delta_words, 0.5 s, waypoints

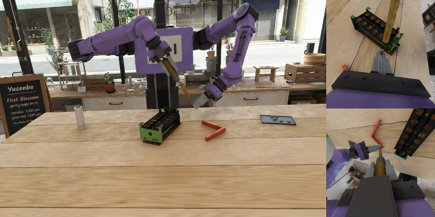R 26 186 965, 49 87 7, -87 50 -1, 30. L 131 355 976, -77 64 -1, -5 -4 100, 4. Base. Camera 475, -2 35 94, 100 6 0

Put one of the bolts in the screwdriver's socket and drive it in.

R right 6 down 16 near 1 tipright 1 close 30 L right 0 close 4 B500500500
